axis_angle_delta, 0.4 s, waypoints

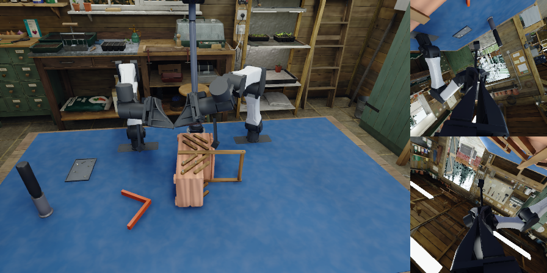R 380 -133 303, 39 92 8, -74 36 -57, 1. L 386 -108 310, -23 -93 -29, 74 -36 57, 6. Camera 1113 -134 744, -82 14 -55, 15 99 2

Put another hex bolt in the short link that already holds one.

right position: 0.0 0.0 0.0; rotation: -0.07 -0.92 -0.39 0.2; gripper: 1.5
left position: 0.0 0.0 0.0; rotation: 0.02 0.82 0.57 0.1; gripper: 0.0
